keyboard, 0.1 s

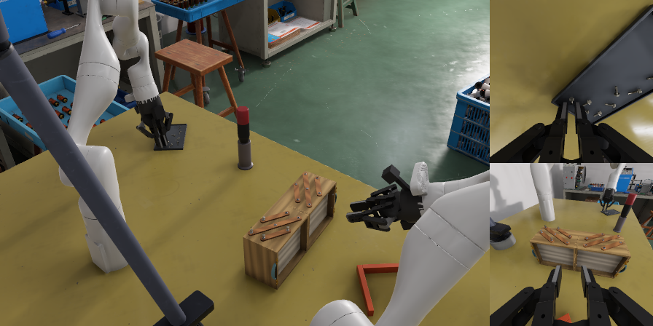R 221 764 839, -83 44 34, 38 0 92, 30. L -309 914 1374, 19 96 -21, 75 0 66, 10. Camera 945, -2 60 80, 100 4 0

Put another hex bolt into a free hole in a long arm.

L> x3
